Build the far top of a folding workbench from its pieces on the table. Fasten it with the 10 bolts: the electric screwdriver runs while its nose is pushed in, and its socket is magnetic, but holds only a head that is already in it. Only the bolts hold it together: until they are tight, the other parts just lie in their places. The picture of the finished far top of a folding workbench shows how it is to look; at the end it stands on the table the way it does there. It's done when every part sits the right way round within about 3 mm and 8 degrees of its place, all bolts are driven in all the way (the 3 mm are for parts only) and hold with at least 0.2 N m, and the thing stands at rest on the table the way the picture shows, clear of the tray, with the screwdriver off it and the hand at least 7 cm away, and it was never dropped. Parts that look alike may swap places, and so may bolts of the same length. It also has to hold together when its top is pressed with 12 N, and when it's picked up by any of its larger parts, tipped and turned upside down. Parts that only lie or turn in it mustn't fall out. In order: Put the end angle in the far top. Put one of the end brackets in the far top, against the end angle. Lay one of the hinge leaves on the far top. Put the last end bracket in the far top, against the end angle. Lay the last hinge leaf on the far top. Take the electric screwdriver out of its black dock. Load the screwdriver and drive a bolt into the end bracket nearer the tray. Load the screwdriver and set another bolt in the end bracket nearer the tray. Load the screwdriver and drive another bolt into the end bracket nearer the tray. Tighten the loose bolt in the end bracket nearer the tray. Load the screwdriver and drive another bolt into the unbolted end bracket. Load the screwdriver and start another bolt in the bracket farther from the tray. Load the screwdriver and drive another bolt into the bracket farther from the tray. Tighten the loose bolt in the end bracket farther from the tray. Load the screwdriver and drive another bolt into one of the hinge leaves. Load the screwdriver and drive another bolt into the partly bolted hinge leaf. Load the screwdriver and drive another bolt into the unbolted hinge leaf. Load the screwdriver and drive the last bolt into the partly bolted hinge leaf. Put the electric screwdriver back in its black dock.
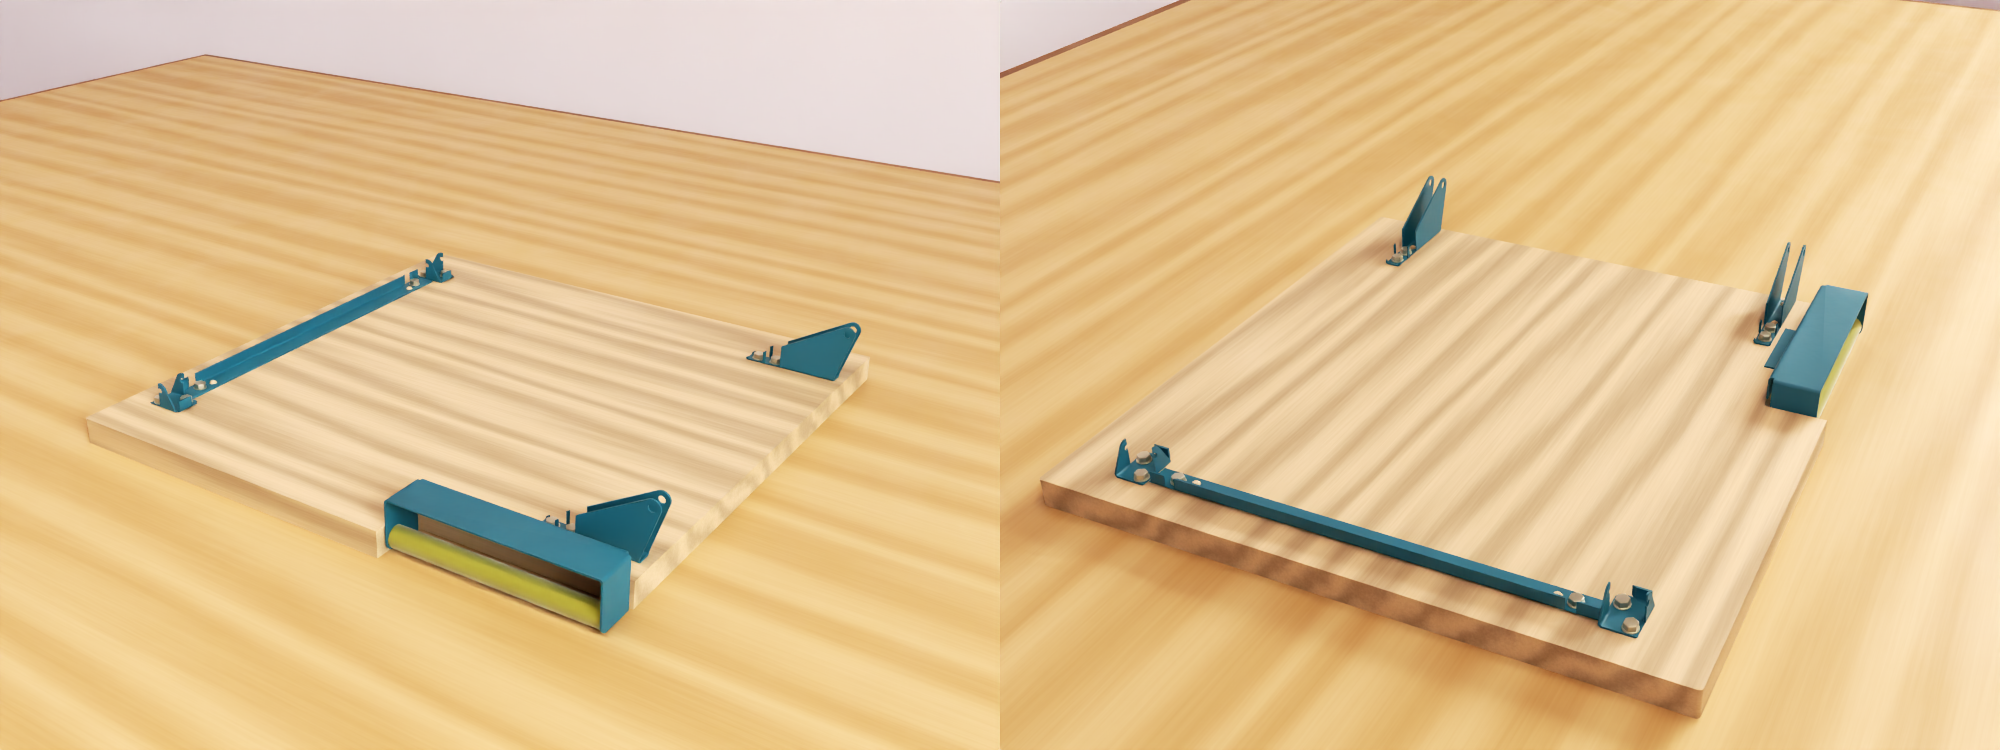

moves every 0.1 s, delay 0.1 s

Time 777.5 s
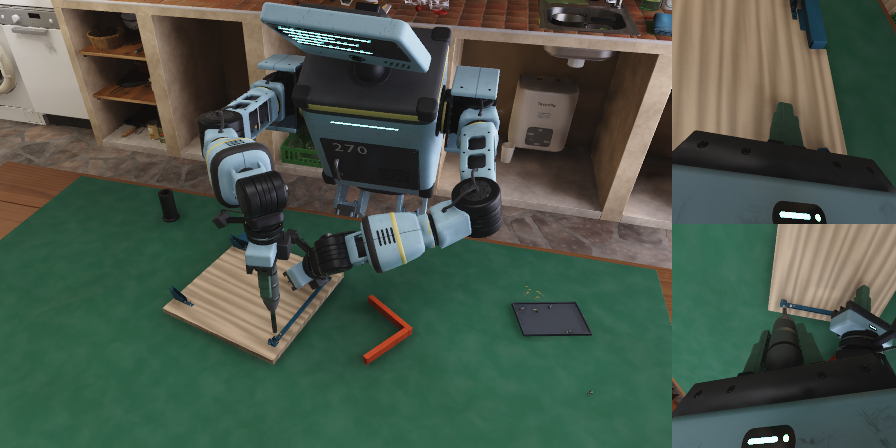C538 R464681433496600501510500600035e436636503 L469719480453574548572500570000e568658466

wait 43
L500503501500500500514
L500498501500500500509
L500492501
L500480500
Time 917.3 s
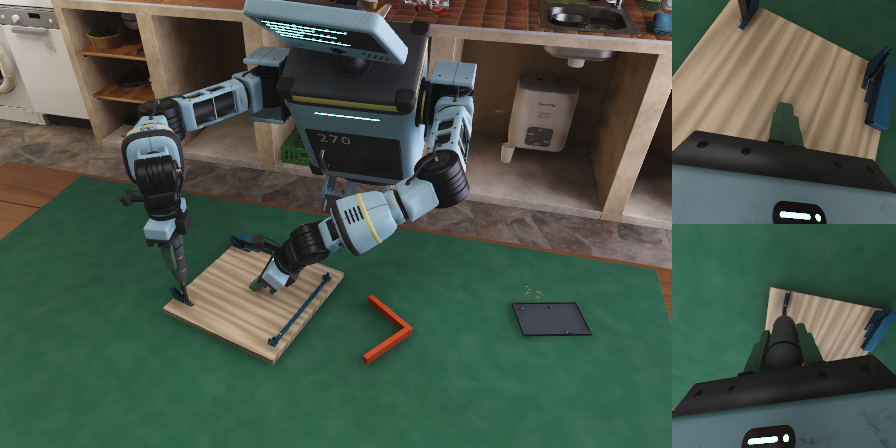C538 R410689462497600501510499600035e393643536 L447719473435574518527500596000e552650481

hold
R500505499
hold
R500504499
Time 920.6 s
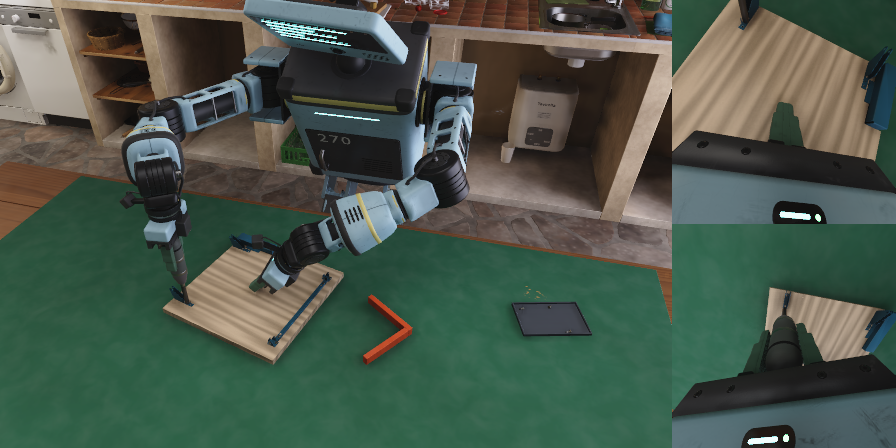C538 R410690462497600501510499599035e392644536 L447719473435574518527501596000e552650481

R499495499
R499490499
R500484498
R501482499
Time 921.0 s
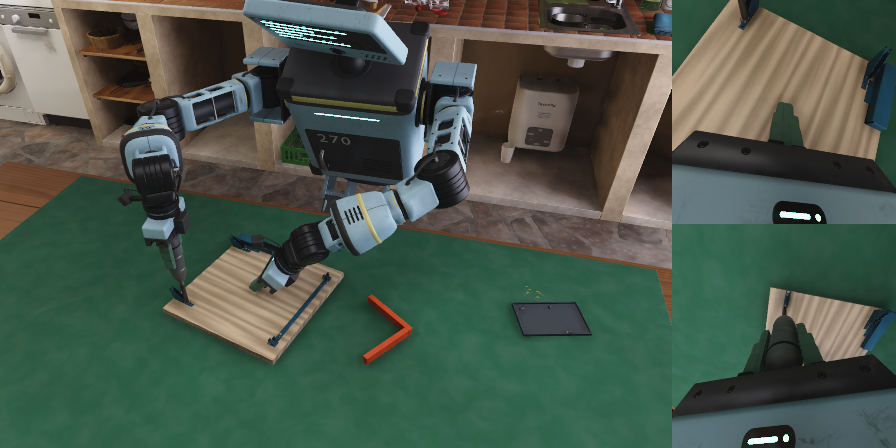C538 R410686462497600501510500599035e393642535 L447719473435574518527500596000e552650481

R502487500
R501490500
R500494500
R500496500
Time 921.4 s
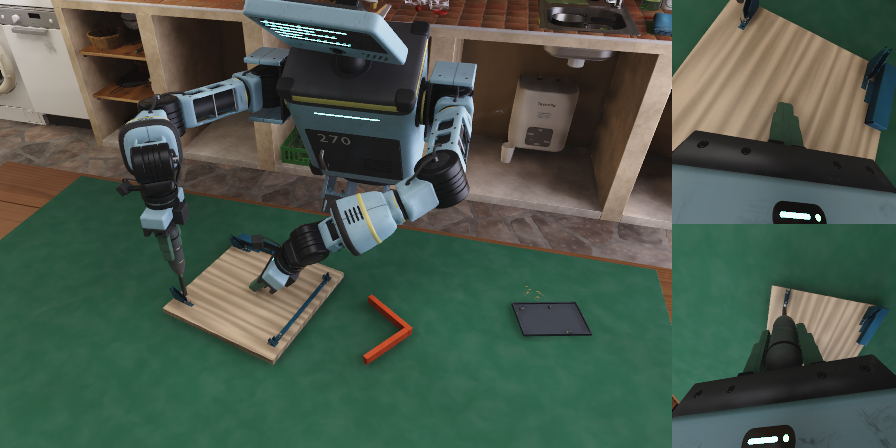C538 R410682462497600501510500599035e393640535 L447719473435574518527500596000e552650481

R500498500
hold
hold
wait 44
L501503500500500499514
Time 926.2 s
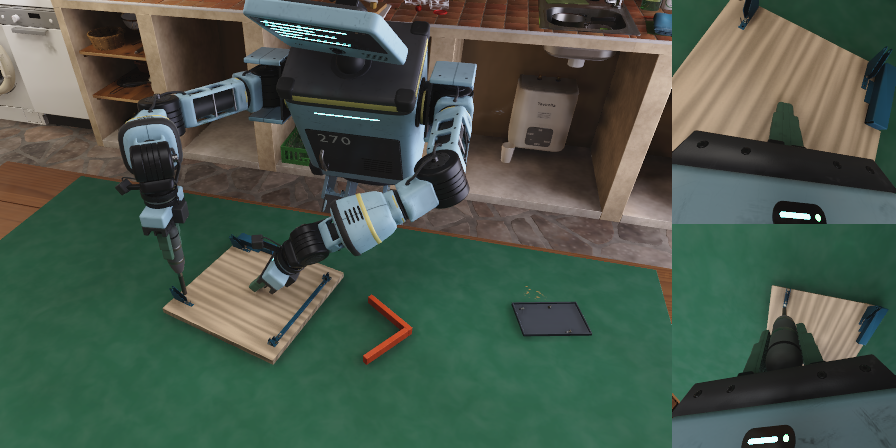C538 R410682462497600501510500599035e393640535 L447719473435574518527500596000e552650481

R503498500 L500500501500500499512
R508497502 L500495502
R517493504500499500500 L501486502
R525489506 L502476499
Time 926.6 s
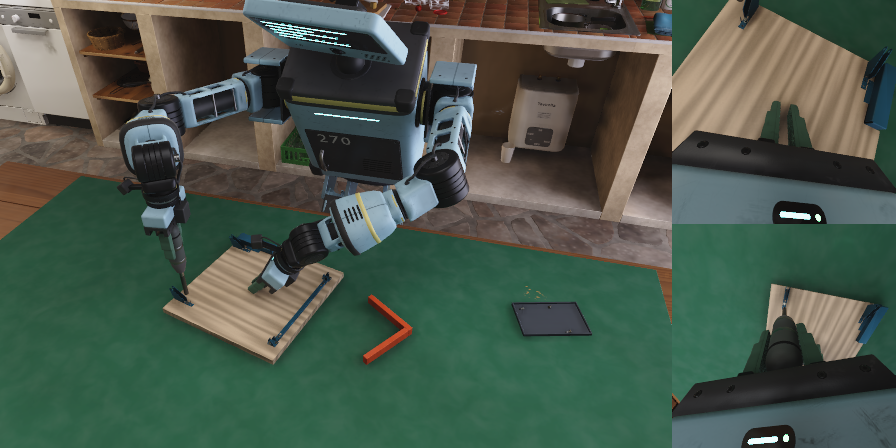C538 R412681462497600501510499599035e394640535 L447719473436574518527500596012e552649481

R534485507500499500500 L508474499500499499500
R542482507500498500500 L517478499501497498500
R547481507500498500500e513488491 L530486497503496496500
R549482508500498500500e516481491 L542493496504495494500
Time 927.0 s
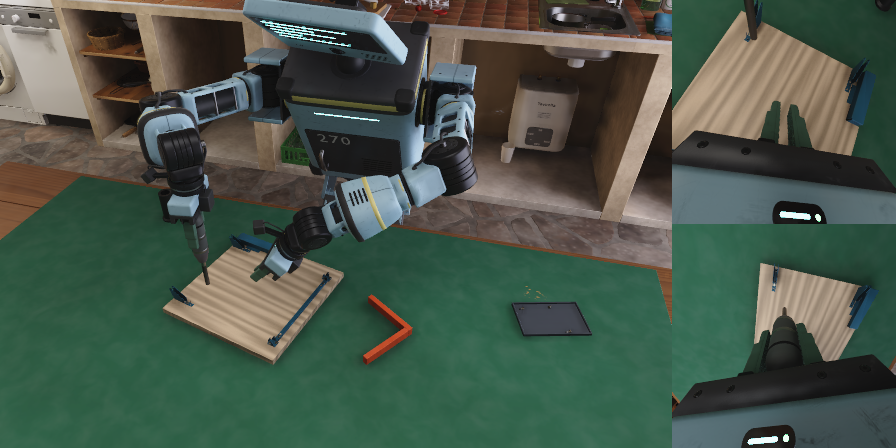C538 R426675465497600501508500600035e396637533 L451709473437575517525499597012e556641480

R549482509500498500500 L548497496504493493500
R549482509e520483490 L550498496504492492500
R547485509500498500500e522479491 L551501498504492492500e535484503
R547481508 L549498497504492492500
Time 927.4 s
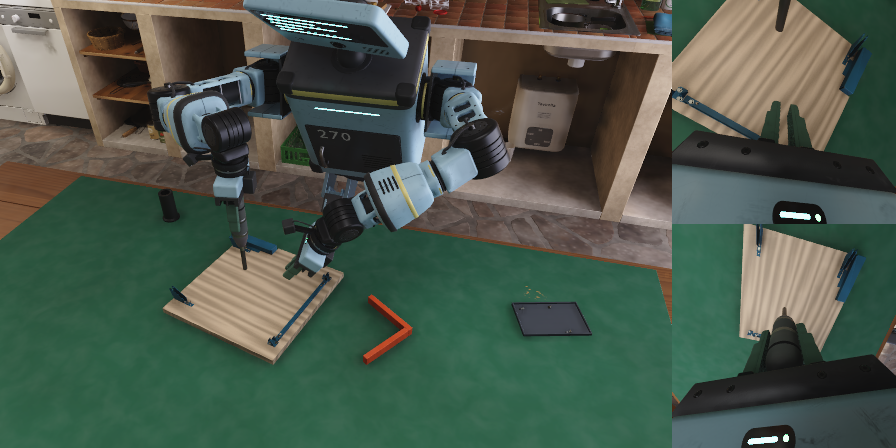C538 R447668469497600501506500600035e404630529 L471707472443581516515491599012e570631480

R545483510501499500500 L552503499504492491500
R543478509500498499500e526484492 L551499496503492493500
R537485509e523484496 L552504497503492493500
R530487508500499500500e520482499 L553503497503492492500e539501511
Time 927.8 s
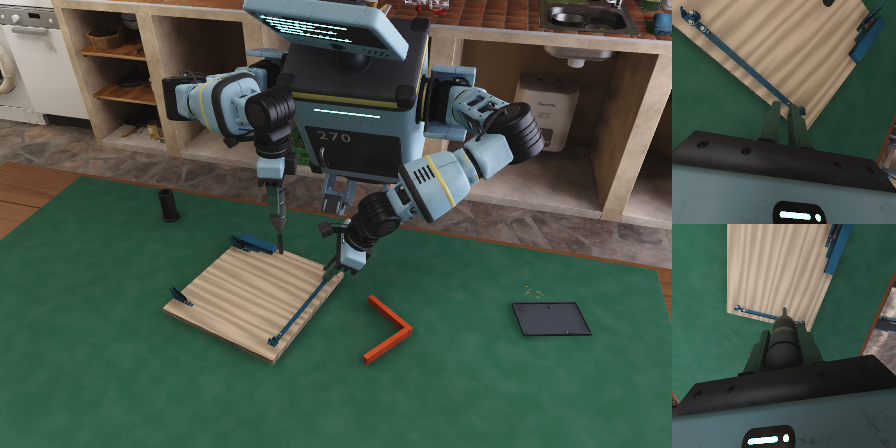C538 R468660473497600500503500600035e415622525 L494707470450586513500485599012e587625483

R521489505 L551500496503492492500e542509512
R513494502e509492499 L550501496503492492500e541512513
R506497501 L551501496502491492500e540512516
L552498496502491493500
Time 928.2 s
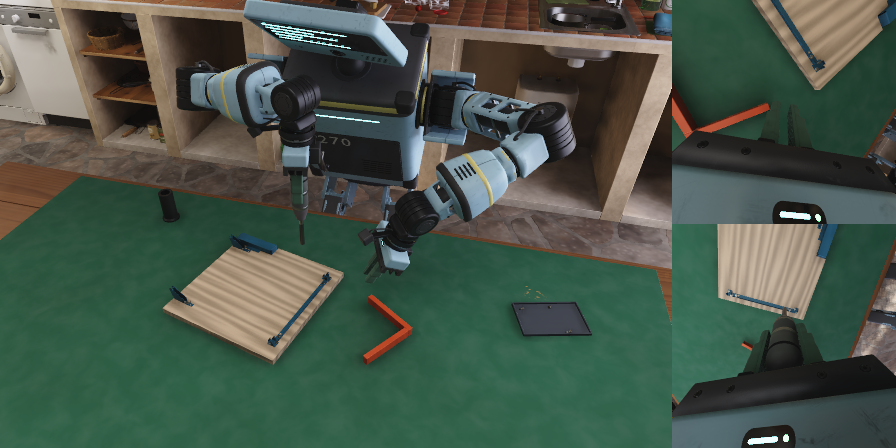C538 R478656475497600500502500600035e422617524 L517708469459590512486481597012e605628489

L553498497502491493500e538511521
L552497496501491492500
L552500496502491492500e532513523
L551501497502491493500
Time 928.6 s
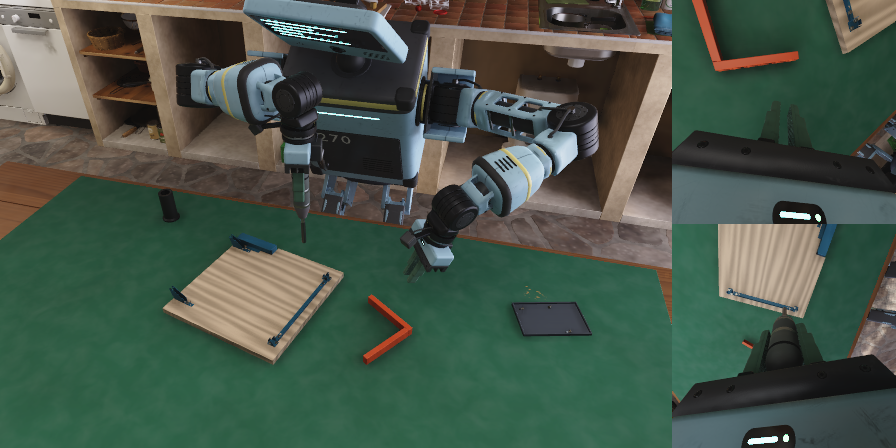C538 R478655475497600500502500600035e422615524 L540707467468594508470481593012e622632498

L550500498501491493500
R501497500 L549498499500491493500
L549500499501490493500
L549501497501490493500
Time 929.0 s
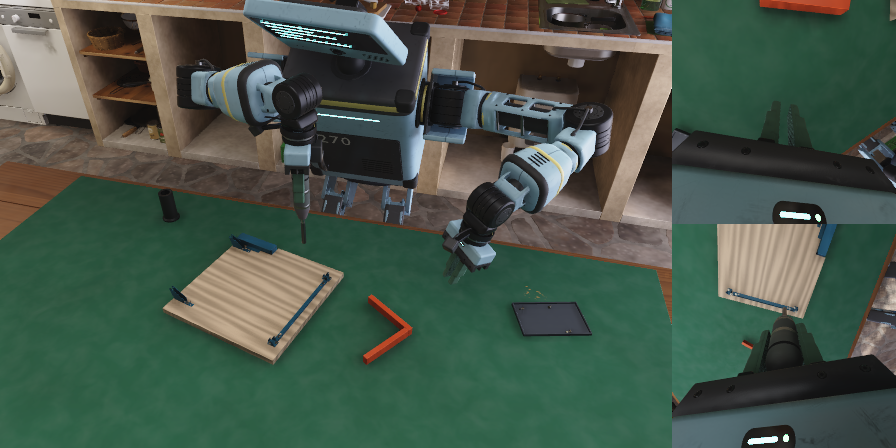C538 R478656475497600500502500600035e422616524 L565707467477597506453484587012e637639513

L550501496500491493500
L552502496500491493500
L553502497500490493500
L552501497499490493500
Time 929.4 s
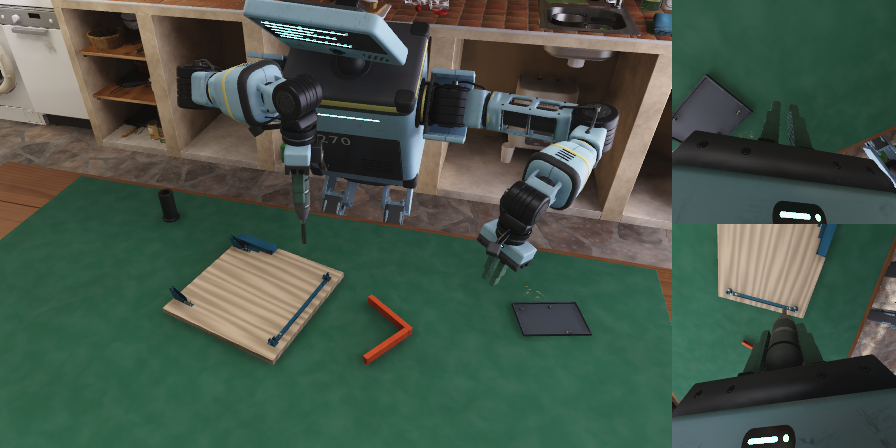C538 R478656475497600500502500600035e422617524 L585708465486599504441488580012e643642521

L551501496499490493500
L550502496499491493500
L545503497499492494500
L537505497499493495500
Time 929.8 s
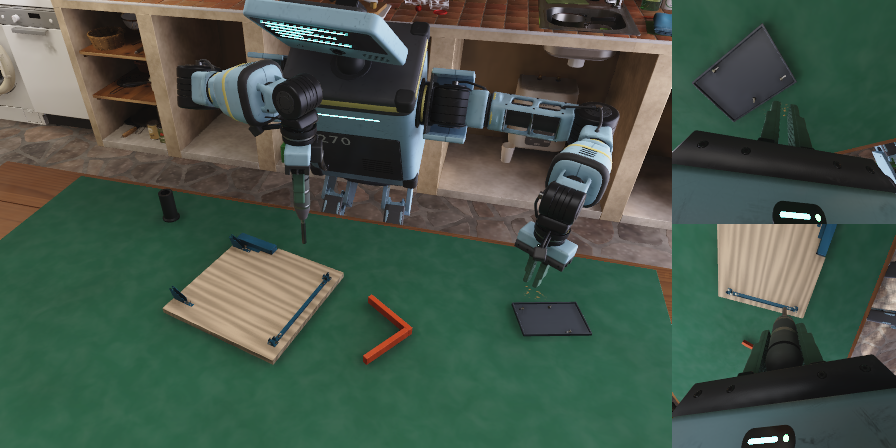C538 R478656475497600500502500600035e422617524 L608708464495600501429496570012e648647531

L525509498499495497500
L512513498499498498500
L505513499500499499500
L501510499
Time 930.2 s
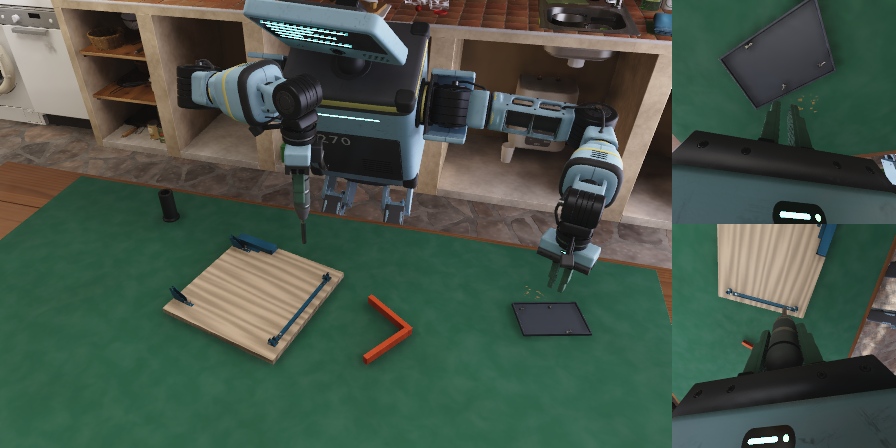C538 R478656475497600500502500600035e422616524 L620712463500600500423500564012e649649534

L500507500
hold
hold
hold
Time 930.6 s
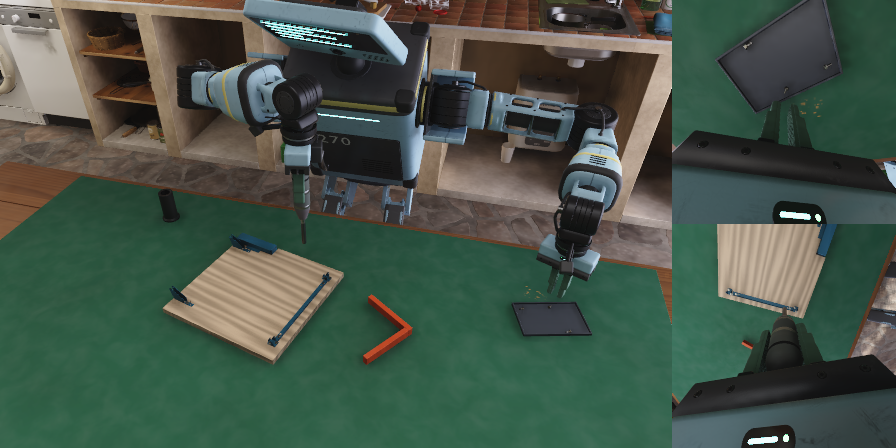C538 R478656475497600500502500600035e422616524 L620715463500600500423500564012e649649533

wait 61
L500501500500500500488
L500502500500498500500
L500503500500496500500
L500506500500495500500
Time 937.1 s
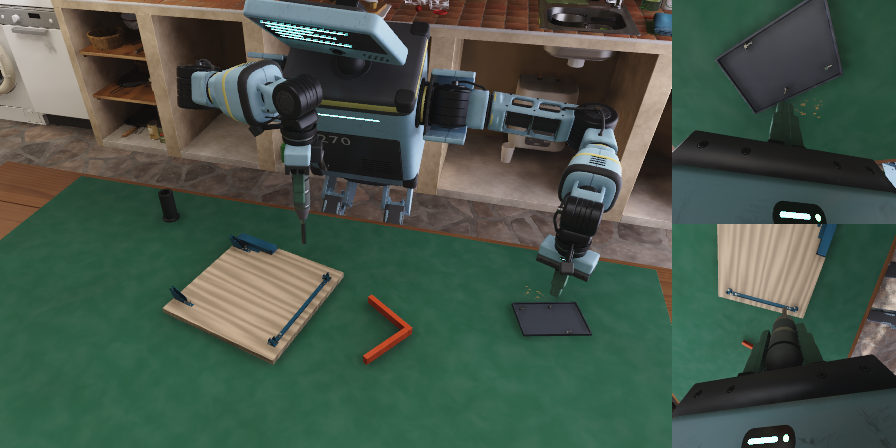C538 R478656475497600500502500600035e422616524 L620716463500600500422500562000e649649533

L499509501500493500500
L499511501500493500500
L499510501500494500500
L499508500
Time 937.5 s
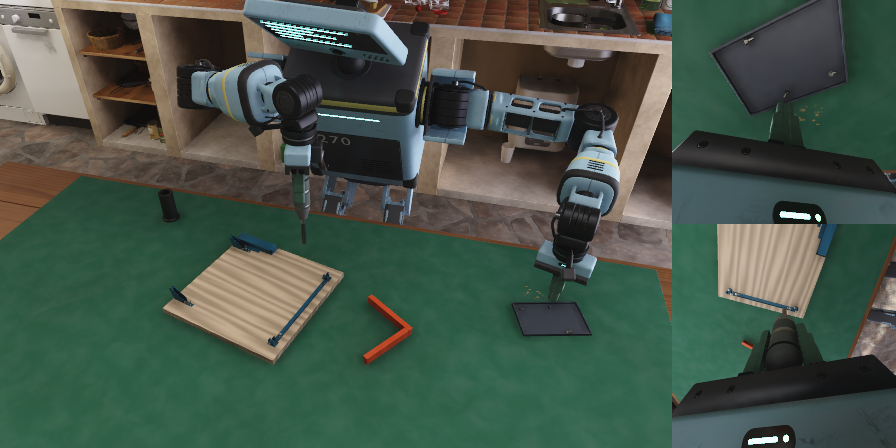C538 R478656475497600500502500600035e422616524 L620720463500600500416500555000e649649533

L500506500
L500504500
L500502500
L500502500
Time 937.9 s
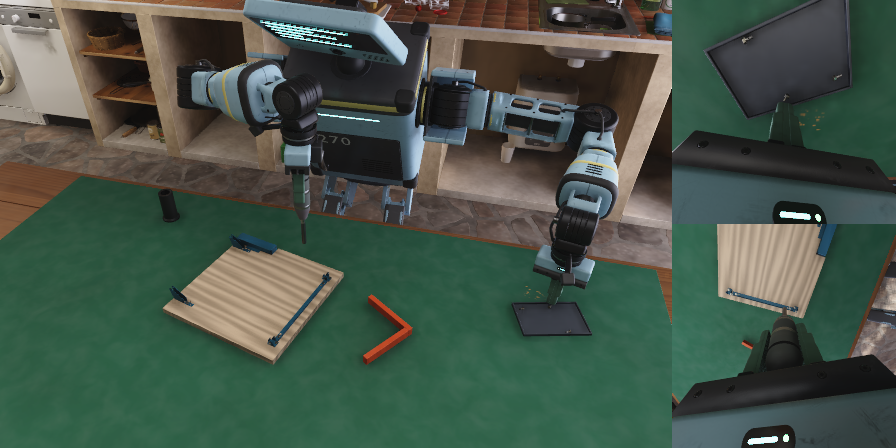C538 R478656475497600500502500600035e422616524 L620722463500600500415500553000e648649532

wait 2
L499501500
L499501498
L497501496
L496502494
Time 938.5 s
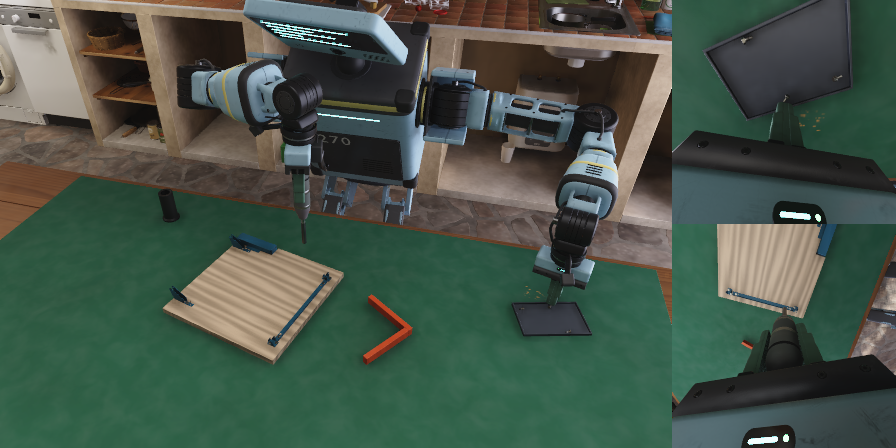C538 R478656475497600500502500600035e422616524 L620723463500600500415500553000e648649532

L497502495
L497502495
L497502495
L496502495
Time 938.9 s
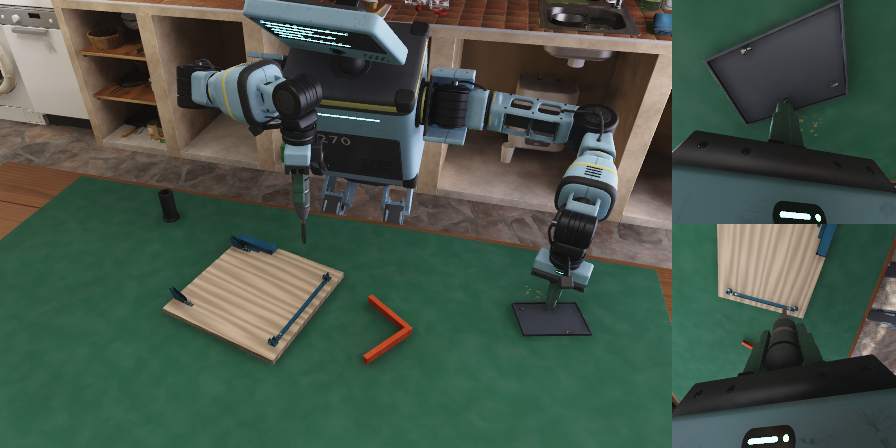C538 R478656475497600500502500600035e422616524 L618723461500600500415500553000e647648529

L496502494
L496503494
R500499500 L498503495
L498503496
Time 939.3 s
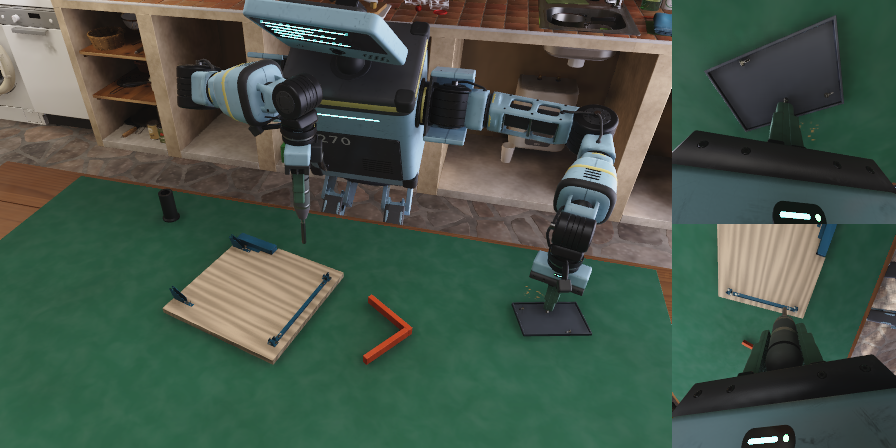C538 R478656475497600500502500600035e422616524 L616723458500600500415500553000e646647526

hold
L499502499
L500501500
L500499500
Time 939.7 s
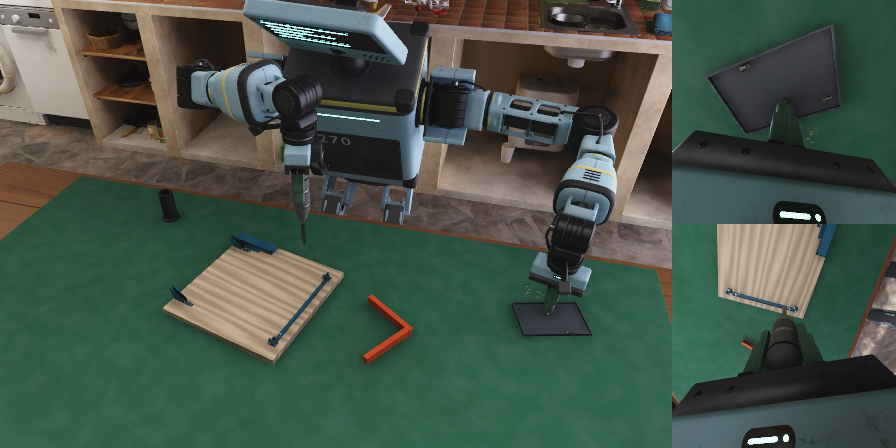C538 R478656475497600500502500600035e422617524 L616723457500600500415500553000e645647525

L500495500500500500514
L500491500499500500510
L500490501
L501493502
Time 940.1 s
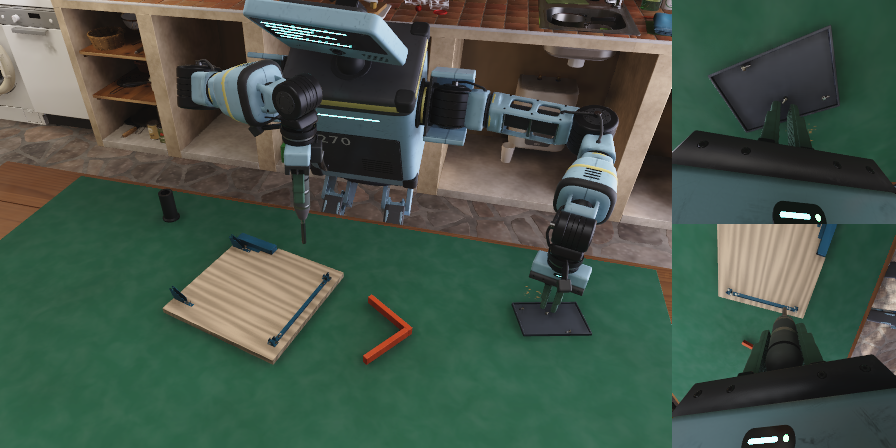C538 R478656475497600500502500600035e422617524 L616721457500600499415500553010e646647526

L502496501
L501498500
hold
hold
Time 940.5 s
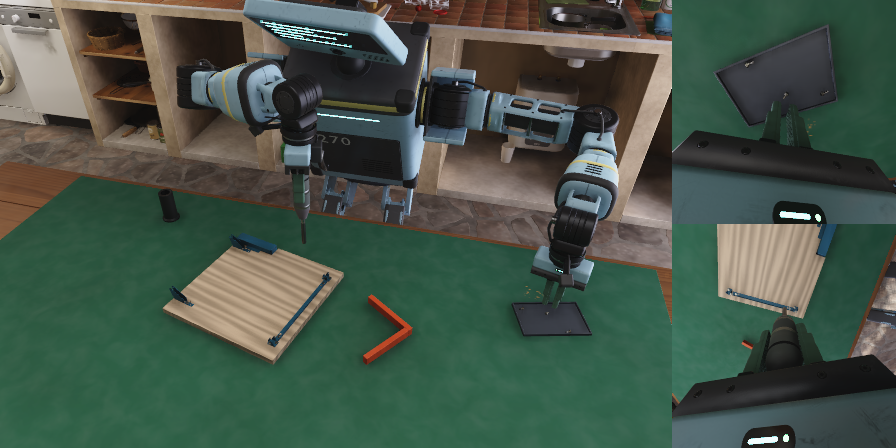C538 R478656475497600500502500600035e422616524 L616719458500600499415500553010e646647527

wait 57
L500500501500500500503
L500500500500501500500
L500500499500502500500
L500501499500504500496
L501502500500507500500
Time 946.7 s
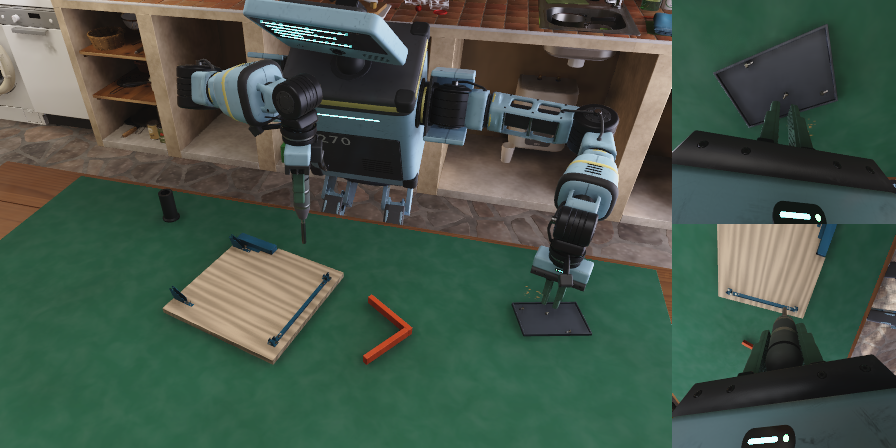C538 R478656475497600500502500600035e422616524 L616719457500600499417500555013e646647527

L501503499500509500500
L500503498500510500500
L500504498500510500500
L500505499500508499500
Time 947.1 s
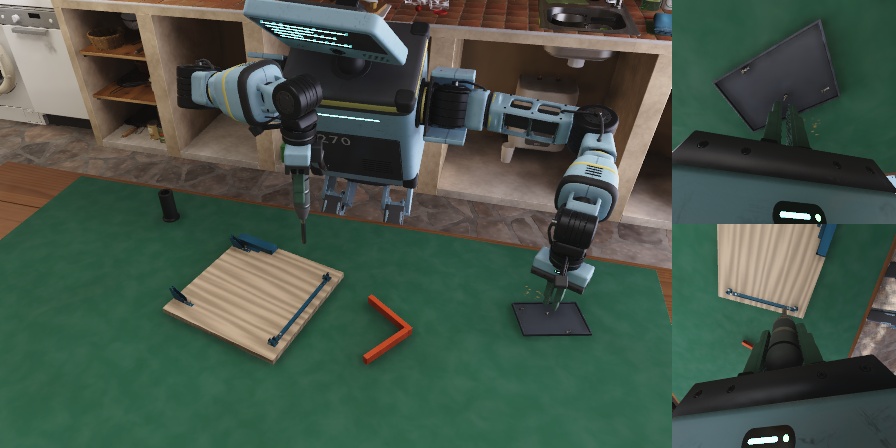C538 R478656475497600500502500600035e422616524 L616720457500600500424500565008e646647526

L500505500500505499500
L500505500500502500500
L500504500
L499503501
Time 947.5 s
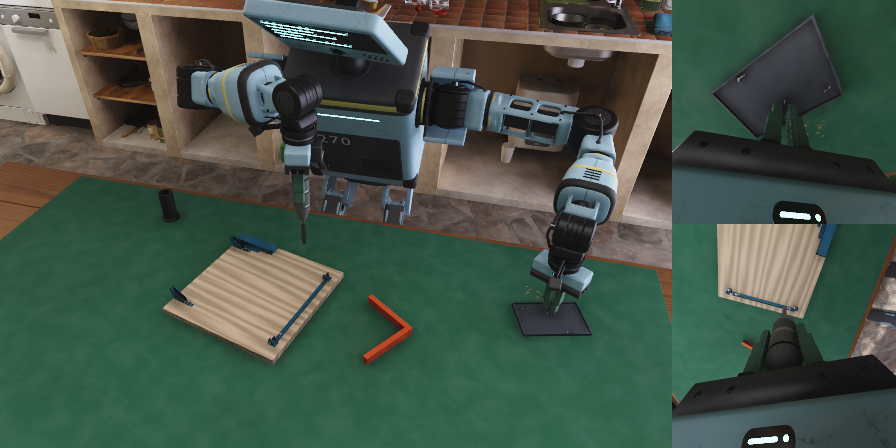C538 R478656475497600500502500600035e422616524 L616722457501600500429501571008e645647525

L500502501
L500502500
L500502500
L500501500
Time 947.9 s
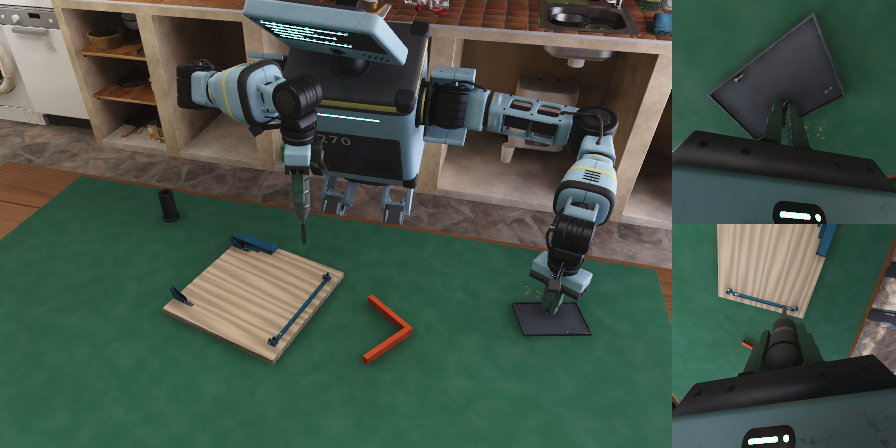C538 R478656475497600500502500600035e422616524 L616723457501600499429501571008e645647525

hold
L500500500500500500492
hold
hold
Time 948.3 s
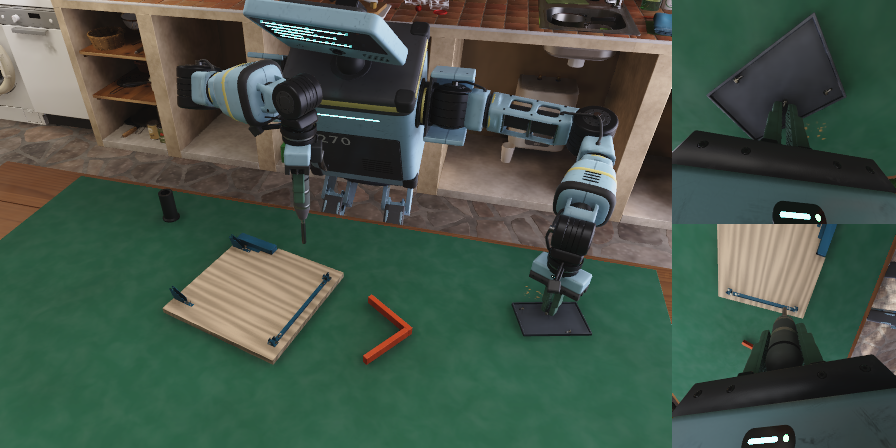C538 R478656475497600500502500600035e422616524 L616724457501600500429501571003e645647525

hold
hold
L501497500
L501493501
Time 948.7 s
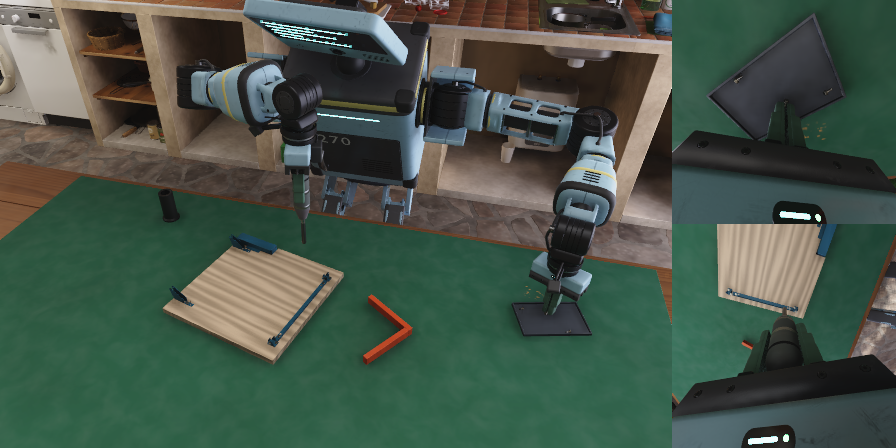C538 R478656475497600500502500600035e422616524 L616724457501600500429501571002e645647525

L500487501
L499483500
L499485500
L500490500
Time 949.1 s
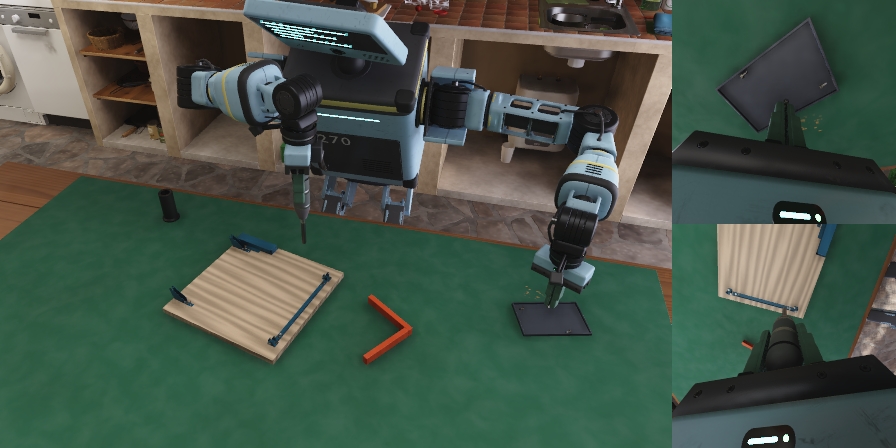C538 R478656475497600500502500600035e422616524 L616718457501600499429501571002e646647526

L500495500
hold
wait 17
R500499500500499500500 L500498500
R500499500500498500500 L500494500
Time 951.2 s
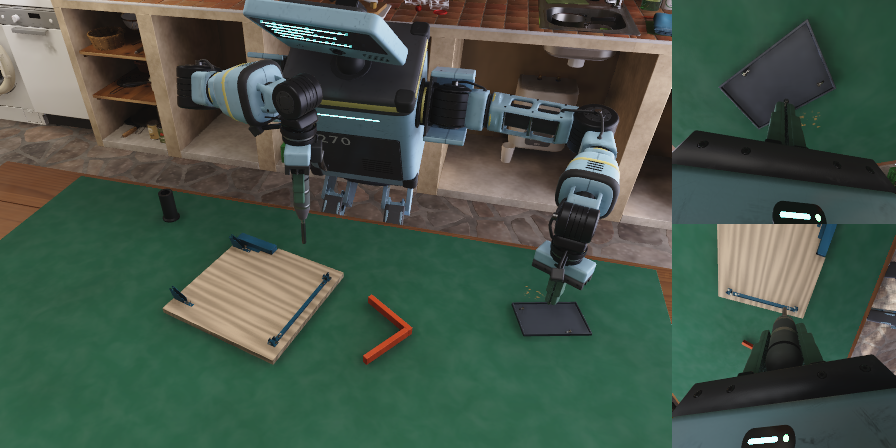C538 R478656475497600500502500600035e422616524 L616716457501600500429501571002e646647527

R500499500500497500500 L498491500500501501500
R499498499500495500500 L493489501501502502500
R499498499500493500500 L484489503502504505500
R500499499500491500500 L469490504502507509500e497494494
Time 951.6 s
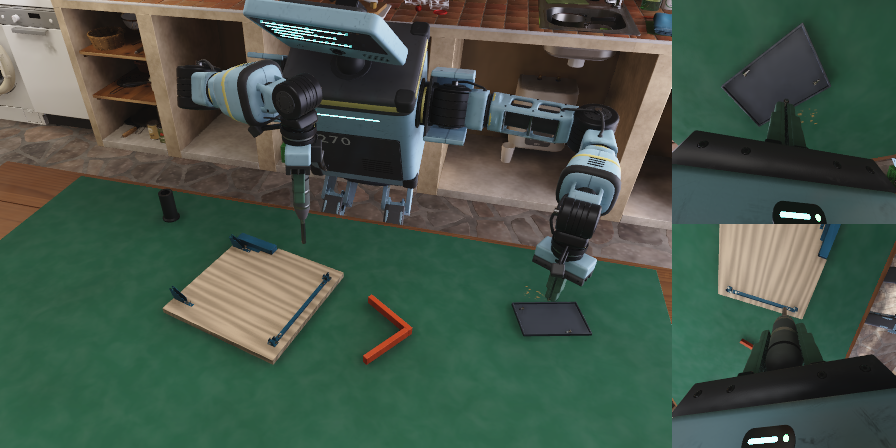C538 R478656475497600500497500600035e422617524 L615712457499600500430499572002e646646527

R500499499500489500500 L458491505502510512500
R500499499500488500500 L451494506503511514500
R500499498500488500500 L448496507503512516500
R500498498500488500500 L447495507501512517500e493496488
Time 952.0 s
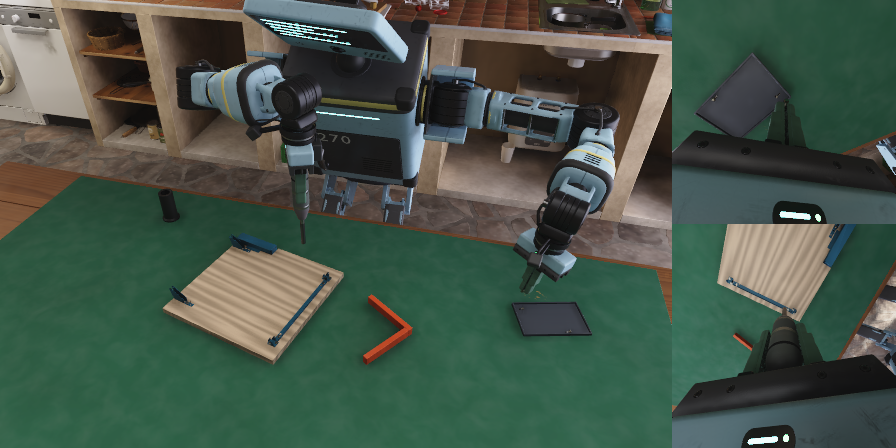C538 R478656474497600500481500598035e422617524 L598709459483598505442486580002e644644523

R500499499500489500500 L448495507500512517500
R500499499500490500500 L447495508500512517500
R500500499500491500500 L447495508500511518500e491499486
R500499500500492500500 L447493508499510518500
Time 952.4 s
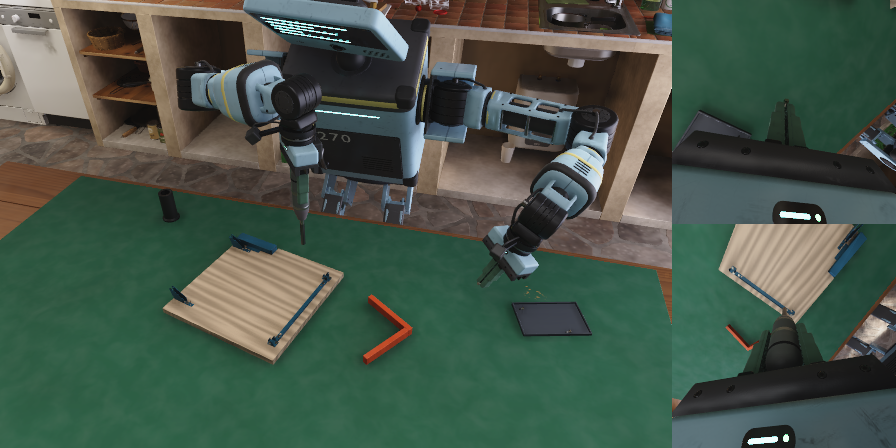C538 R478656474497600499464500593035e422617523 L574707462460591512464473589002e641643517

R500499500500494500500 L447490508497510518500
R500499500500496500500 L446489508497510518500e488501484
R500498499 L446489506497510518500
L447490505496509518500
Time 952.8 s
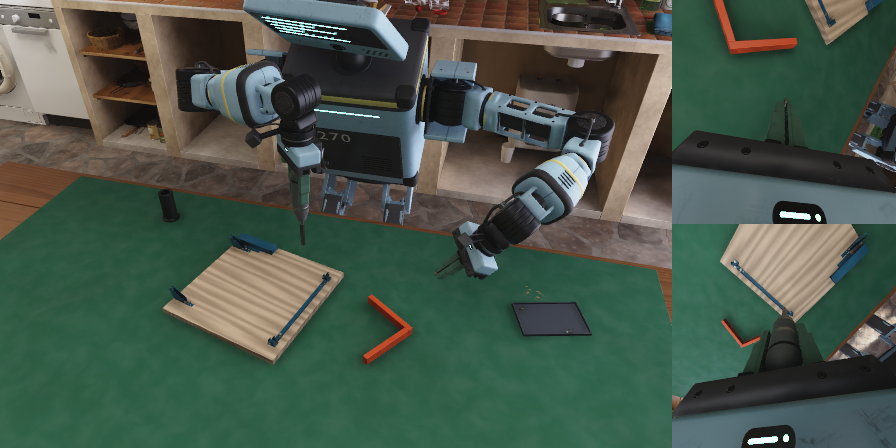C538 R478656473497600499455500589035e422618523 L551703466440578517486469594002e636643510

L448492506495508519500e484507482
L447491506495508519500
R500499501 L447491506495507518500
L447492506494506519500
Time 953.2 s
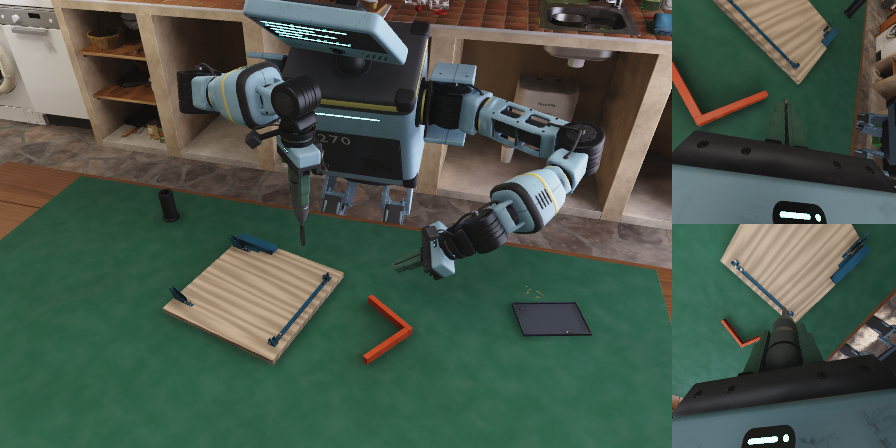C538 R478656473497600499455499589035e423619523 L527699468423560522508474596002e628647502

L449494505493506519500
L449493503493505519500
L449492503494504518500e471526485
L452495504494503516500
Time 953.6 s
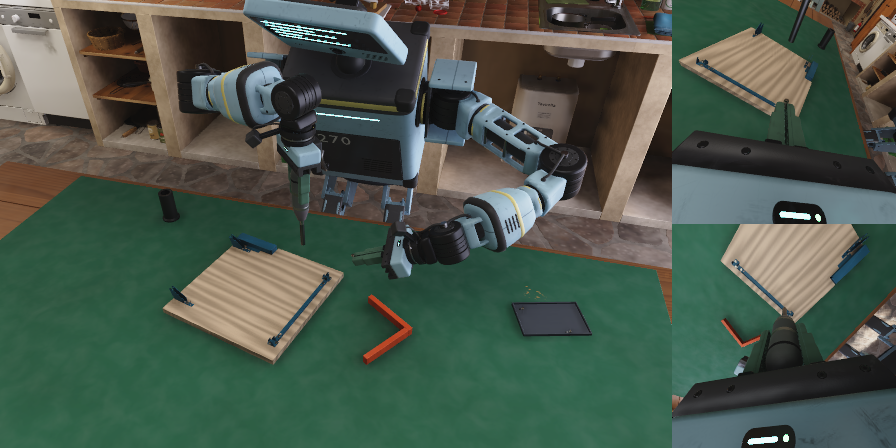C538 R478656473497600499455500589035e422618523 L504695471412539526523488597002e617657494

L456499506495502513500
L465504508498501507500
L474505507499500502500
L485504505
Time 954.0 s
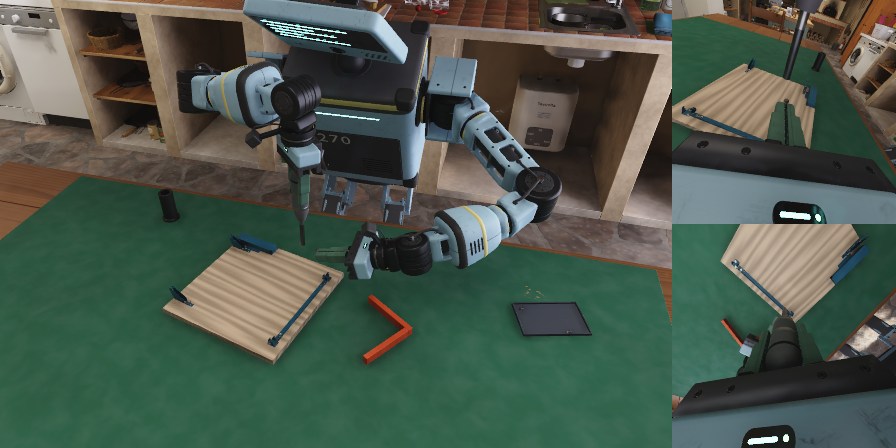C538 R478656473497600499455500589035e422618523 L484695473407524527528498596002e605667489

L493503504
hold
hold
L500500500
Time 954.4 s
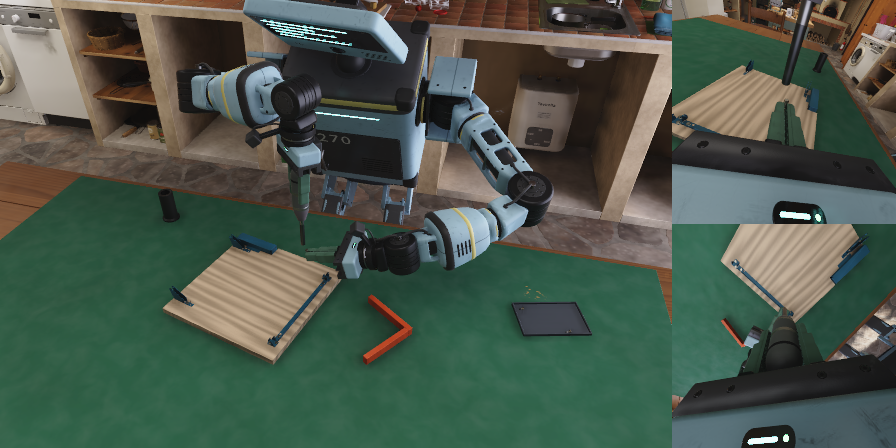C538 R478656473497600499455500589035e422618523 L480696475407524527527499596002e602668488

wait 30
R500499500500499500500
R500500500
R501501501
R502503502500499500500
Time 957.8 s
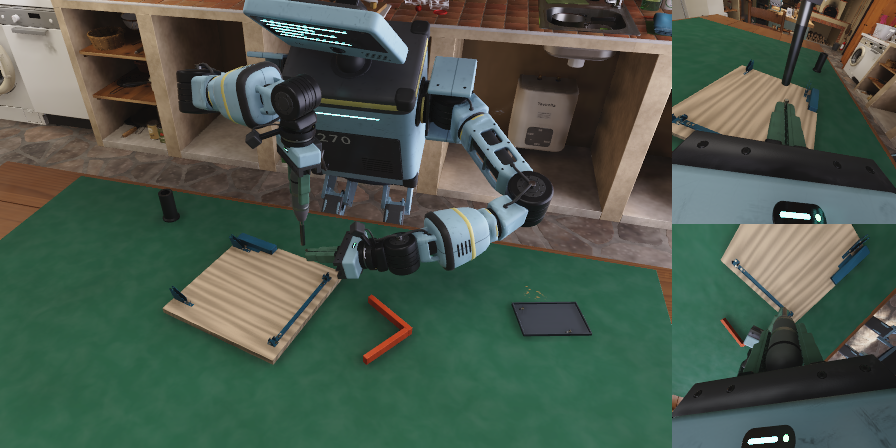C538 R478656473497600499454500589035e422618523 L480696475407524527527499596002e602668488

R502505502
R502507502500499500500
R503507502500499500500
R502506501500499500500 L500499500
